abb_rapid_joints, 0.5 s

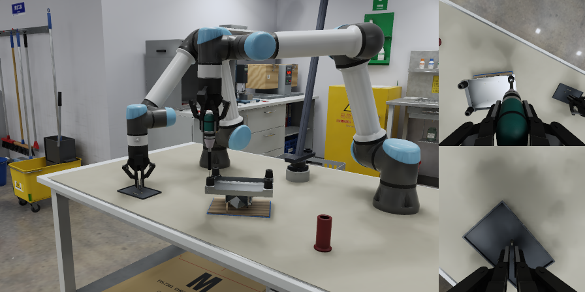R joints -11 15 123 138 90 -64, 548 -379 40, 0 0 -100, -79 61 0, 7. L joints 33 20 73 94 90 58, 525 -38 299, 0 -1 -100, 43 -90 1, 35. Camera 1437 778 503, -74 -63 -22, -65 76 0
T_ROB_R: MoveAbsJ [-11.1,15.1,123.3,138.4,90.0,-63.8], vmax, fine, tool0;
T_ROB_R: g_MoveTo 6.6;
T_ROB_L: MoveAbsJ [32.7,20.0,73.4,93.9,89.8,58.4], vmax, fine, tool0;
T_ROB_L: g_MoveTo 35.2;

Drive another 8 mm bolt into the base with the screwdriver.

T_ROB_R: MoveAbsJ [-11.1,15.2,123.4,138.8,90.0,-63.6], vmax, fine, tool0;
T_ROB_R: g_MoveTo 8.3;
T_ROB_L: MoveAbsJ [32.7,20.0,73.3,93.8,89.8,58.4], vmax, fine, tool0;
T_ROB_L: g_MoveTo 25.2;
